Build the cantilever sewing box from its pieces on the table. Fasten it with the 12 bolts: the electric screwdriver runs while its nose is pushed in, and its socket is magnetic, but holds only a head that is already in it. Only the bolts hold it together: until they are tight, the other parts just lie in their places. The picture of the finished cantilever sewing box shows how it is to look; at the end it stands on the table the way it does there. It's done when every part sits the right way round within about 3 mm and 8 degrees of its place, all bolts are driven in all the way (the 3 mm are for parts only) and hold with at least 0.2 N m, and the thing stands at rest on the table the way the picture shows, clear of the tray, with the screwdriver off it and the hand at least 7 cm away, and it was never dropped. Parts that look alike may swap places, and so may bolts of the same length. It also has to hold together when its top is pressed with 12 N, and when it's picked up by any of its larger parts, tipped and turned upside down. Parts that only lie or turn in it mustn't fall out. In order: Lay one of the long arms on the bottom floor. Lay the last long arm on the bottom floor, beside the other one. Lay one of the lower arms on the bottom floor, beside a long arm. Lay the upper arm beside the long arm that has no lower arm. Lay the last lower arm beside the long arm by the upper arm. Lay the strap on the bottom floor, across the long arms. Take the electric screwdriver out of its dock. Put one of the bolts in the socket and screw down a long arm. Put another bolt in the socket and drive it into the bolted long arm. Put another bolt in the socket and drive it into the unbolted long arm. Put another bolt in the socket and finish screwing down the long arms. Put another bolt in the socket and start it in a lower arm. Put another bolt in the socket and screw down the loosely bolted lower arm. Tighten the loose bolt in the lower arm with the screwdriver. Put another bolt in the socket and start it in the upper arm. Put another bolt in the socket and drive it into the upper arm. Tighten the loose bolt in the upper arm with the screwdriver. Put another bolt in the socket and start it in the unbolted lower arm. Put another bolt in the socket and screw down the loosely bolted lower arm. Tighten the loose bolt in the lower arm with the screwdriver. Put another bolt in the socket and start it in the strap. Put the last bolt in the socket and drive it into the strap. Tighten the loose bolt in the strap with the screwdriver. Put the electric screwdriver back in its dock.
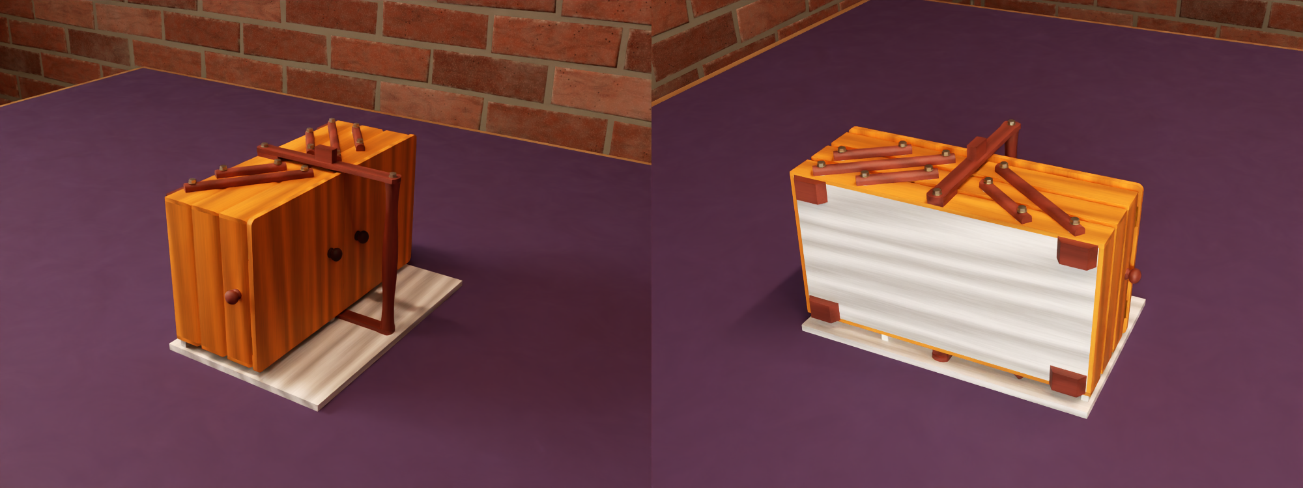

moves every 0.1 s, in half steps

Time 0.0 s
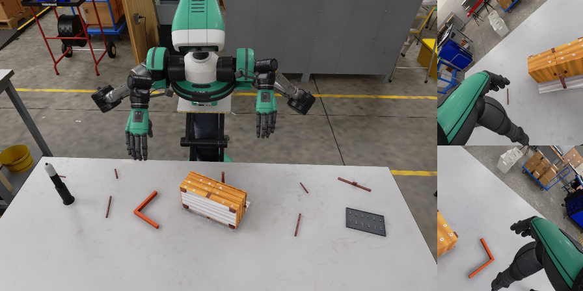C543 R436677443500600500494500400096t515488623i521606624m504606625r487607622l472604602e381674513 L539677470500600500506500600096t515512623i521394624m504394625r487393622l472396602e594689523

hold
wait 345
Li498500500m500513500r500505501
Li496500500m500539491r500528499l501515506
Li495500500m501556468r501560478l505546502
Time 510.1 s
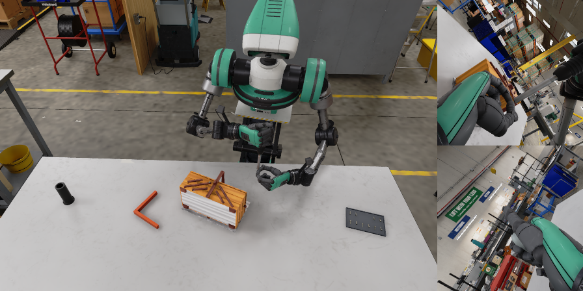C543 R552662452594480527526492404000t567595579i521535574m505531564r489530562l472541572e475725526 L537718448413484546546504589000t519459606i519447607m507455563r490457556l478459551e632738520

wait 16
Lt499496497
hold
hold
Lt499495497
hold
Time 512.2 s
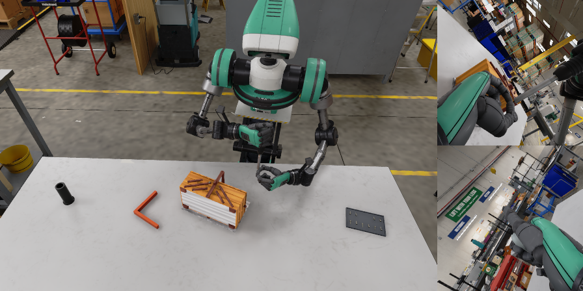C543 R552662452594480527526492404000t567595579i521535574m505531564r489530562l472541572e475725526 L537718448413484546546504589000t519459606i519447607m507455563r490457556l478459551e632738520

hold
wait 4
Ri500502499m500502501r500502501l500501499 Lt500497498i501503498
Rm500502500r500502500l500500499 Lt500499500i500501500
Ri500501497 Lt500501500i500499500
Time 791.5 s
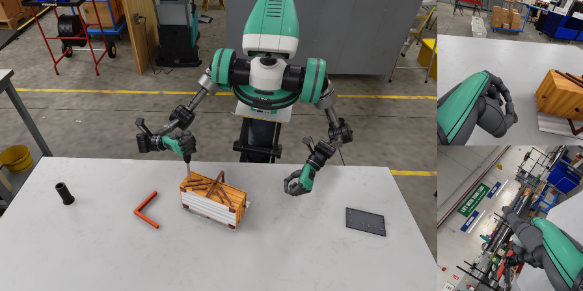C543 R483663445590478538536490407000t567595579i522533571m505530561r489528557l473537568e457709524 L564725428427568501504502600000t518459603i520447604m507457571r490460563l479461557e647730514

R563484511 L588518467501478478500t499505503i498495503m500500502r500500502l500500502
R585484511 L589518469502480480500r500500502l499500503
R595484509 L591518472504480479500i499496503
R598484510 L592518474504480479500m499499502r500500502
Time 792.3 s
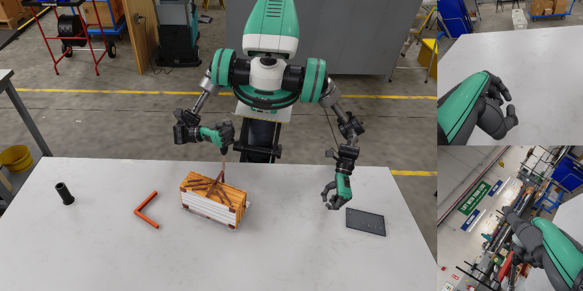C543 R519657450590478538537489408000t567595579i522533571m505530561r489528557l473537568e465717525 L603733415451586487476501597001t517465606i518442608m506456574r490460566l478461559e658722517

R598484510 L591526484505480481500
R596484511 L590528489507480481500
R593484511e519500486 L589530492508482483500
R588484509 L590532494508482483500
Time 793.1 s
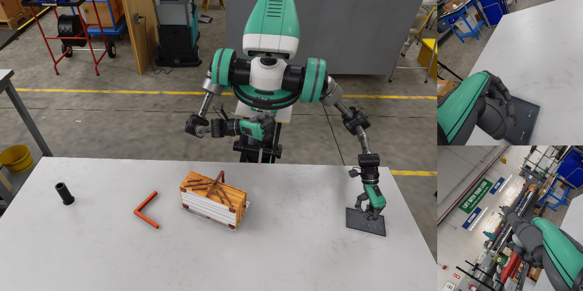C543 R552653453589478540538489408000t567595579i522533571m505530561r489528557l473537568e474719519 L642747412477597488451500587001t517465606i518442608m506456574r490460566l478461559e664717520

L557534498505488490500e507492500
L532534499503492493500
L512528500
L500516500499500498500
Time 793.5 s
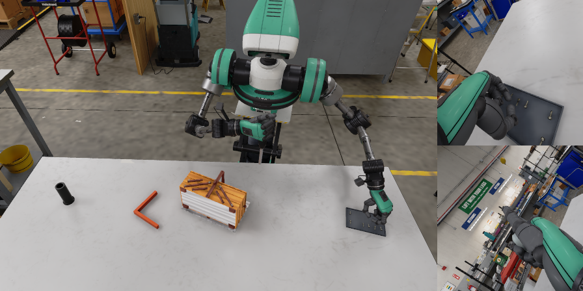C543 R552653453589478539538489408000t567595579i522533571m505530561r489528557l473537568e474719520 L650754411482598489446499584001t517465606i518442608m506456574r490460566l478461559e664717520

hold
hold
hold
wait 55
L499506498500498500500
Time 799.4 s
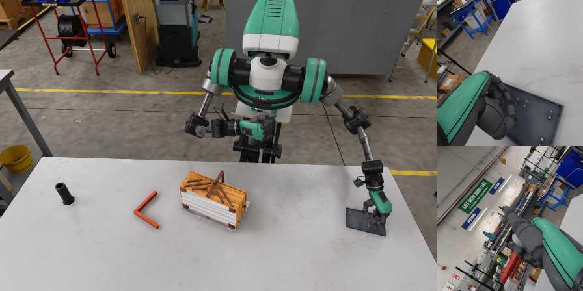C543 R552653453589478539538489408000t567595579i522533571m505530561r489528557l473537568e474719520 L650755411483598489446500584001t517465606i518442608m506456574r490460566l478461559e664717521

L498516497500494500500
L498524492500492500500
L498530489500490500500
L498526489500492500500
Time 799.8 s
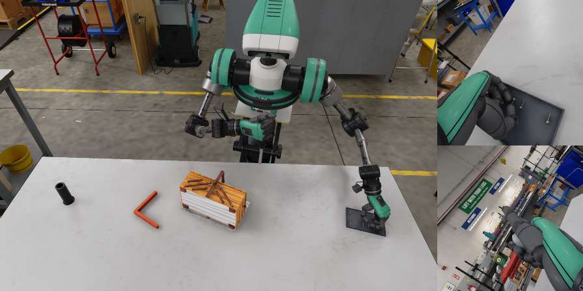C543 R552653453589478539538489408000t567595579i522533571m505530561r489528557l473537568e474719520 L649760409483598488441500581001t517465606i518442608m506456574r490460566l478461559e662719519

L497520495
L500510500
L499510503
hold
hold
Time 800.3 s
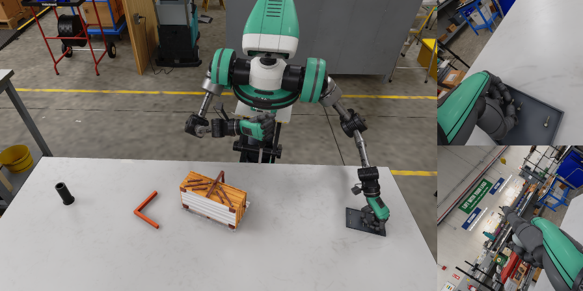C543 R552653453589478539538489408000t567595579i522533571m505530561r489528557l473537568e474719520 L649761408484598487441501581001t517464606i518442608m506456574r490460566l478461559e660720518

hold
hold
Lt500498500i500502500
Lt500498499i500502499m500500499r500500499
Lt501496498i501504498m500500497r500500497l501499498
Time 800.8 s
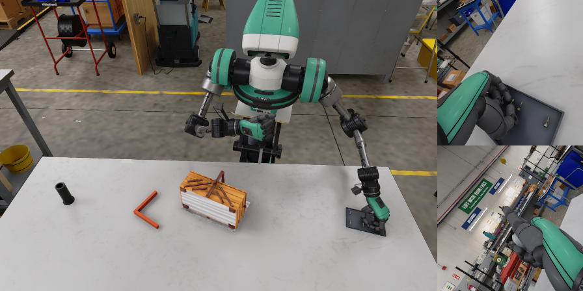C543 R552653453589478539538489408000t567595579i522533571m505530561r489528557l473537568e474719520 L649761408484598487441501581000t517463606i518442607m506456574r490460566l478461559e660720519

hold
Lm500500497r500500497l501499497
Lt500498500m500500497r500500497
Li500501501m500500497r500500497l500500498
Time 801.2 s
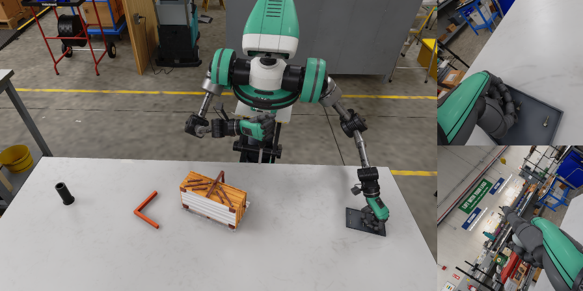C543 R551653453589478539538489408000t567595579i522533571m505530561r489528557l473537568e474719520 L649761409484598487441501581000t518461605i520446605m506456570r490460562l479460556e660720519

Lm500500497r500500497l500500498
Lm500500497r500500497l500500498
Lm500500497r500499498l500500498
Lt500498500i500501500l500499499
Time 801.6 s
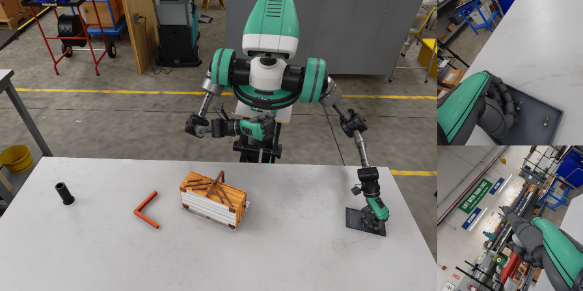C543 R552653453589478539538489408000t567595579i522533571m505530561r489528557l473537568e474719520 L649761409484598488441500581000t518460605i520446606m506456566r490460559l479460553e660720518

Lr499498499
hold
Li500502500
Lm500500501
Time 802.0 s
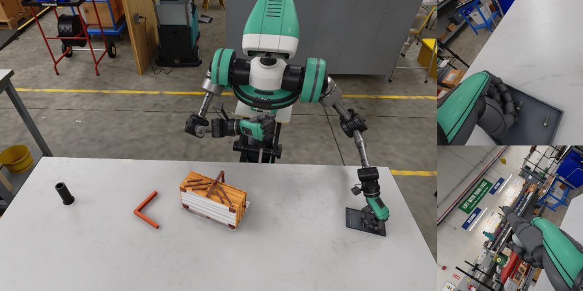C543 R552653453589478539538489408000t567595579i522533571m505530561r489528557l473537568e474719520 L649761409484598488441500581000t518460605i519446606m506456565r490458558l479459553e660720518

hold
hold
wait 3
Li500502499
hold
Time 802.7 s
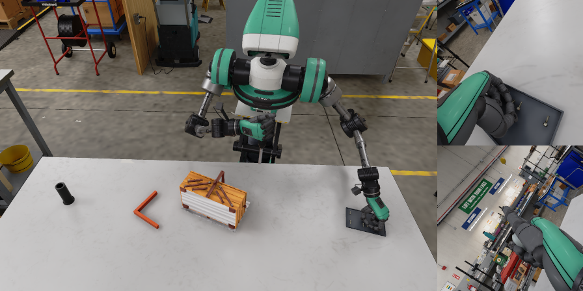C543 R552653453589478539538489408000t567595579i522533571m505530561r489528557l473537568e474719520 L649761409484598488441500581000t518460605i519447607m506456566r490458558l479459553e660720518

hold
hold
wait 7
Lt499498499
hold
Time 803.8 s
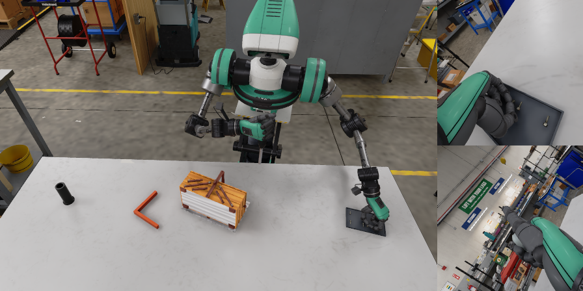C543 R552653453589478539538489408000t567595579i522533571m505530561r489528557l473537568e474719520 L649761409484598488441500581000t518460605i519447606m506456566r490458558l479459553e660720518

hold
hold
Ri500501494 L501500502r500500501
Ri500501495m500502497r499502497 L501488502
Rl500501497 L494474501499502503500m500500501l500501501
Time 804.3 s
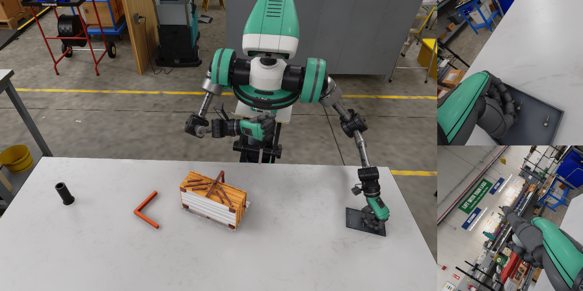C543 R552653453589478539538489408000t567595579i522533571m505530561r489528557l473537568e474719520 L649761409484598488441500581000t518460605i519446607m506456566r490458559l479459553e661720518

Ri500502496r500501497 L474460500495506508500t500497499
Rr500501497 L452456499494512513500i501503498m500499500
L429460495492518521500t501496499i501504498m500499499r500500499l500499499
Rr500501498 L414464494488522526500t501495498i501505497m500499498r500499498l501499498
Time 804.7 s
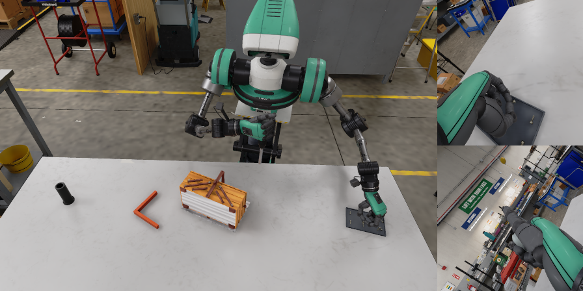C543 R552653453589478540538489408000t567595579i522533571m505530561r489528558l473537569e474719520 L640752408474595486447498585000t518459605i519446607m506455566r490458559l478459554e660720518

L409466493486524527500m500500498e489510497
L409464493488524526500m500500498r500499498l500499498
L409464493489524528500
Rm500502497 L410466495489524528500
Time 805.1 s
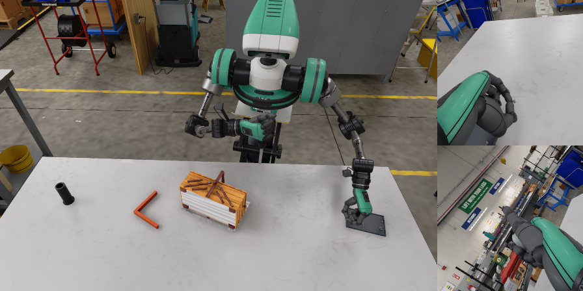C543 R552653453589478539538489408000t567595579i522533571m505530561r489528558l473537569e474719520 L620745406454587484463497593000t518459605i519446607m506455563r490457556l478458551e657722517

L409466497487524529500
Ri500501496 L408470503491524531500
L409472512492524533500
L408474519495526534500
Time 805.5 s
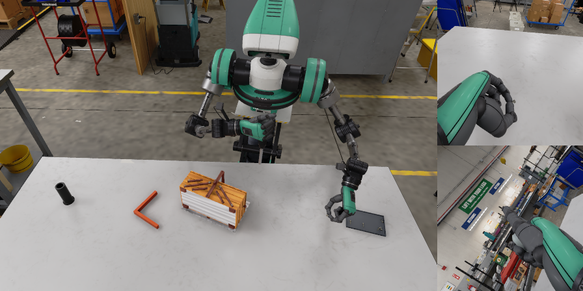C543 R552653453589478539538489408000t567595579i522533571m505530561r489528558l473537569e474719520 L600738407434574488480498598000t518459605i519446607m506455563r490457556l478458551e653726515

L410476525496528535500
L411478531499528536500
L412482536499528536500
L411482538500528538500
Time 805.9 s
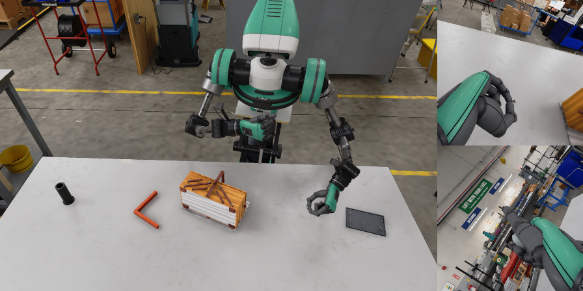C543 R552653453589478539538489408000t567595579i522533571m505530561r489528558l473537569e474719520 L580733413417555502500497600000t518459605i519446607m506455563r490457556l478458551e647730515

L413482542503530538500
R500502500 L418482546505532539500
R500510500 L421482551509534541500
R501520502500502500500 L425482558513534544500
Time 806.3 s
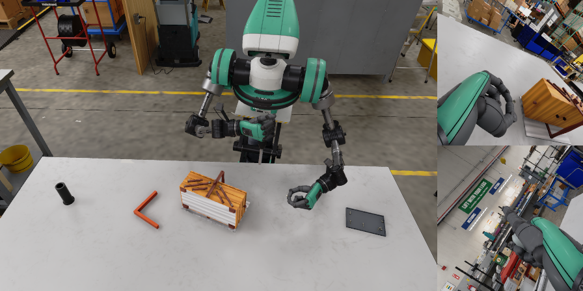C543 R552654453589478539538489408000t567595579i522533571m505530561r489528558l473537569e474719520 L562728423407530523524497597000t518459605i519446607m506455563r490457556l478458551e638735514

R501528502500504500500 L430480562517538546500
R499530503 L435480566517540546500
R498526501499502503500 L439482566518538545500
R500518500 L443484561516532537500
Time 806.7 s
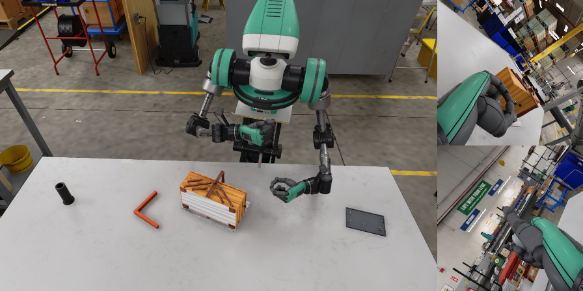C543 R552660453590478538536489407000t567595579i522533571m505530561r489528558l473537569e475723523 L548723438413495550550498587000t518459605i519446607m506455563r490457556l478458551e626739515

L449486550510520524500
L458488538506510513500
L467492527
L478494518
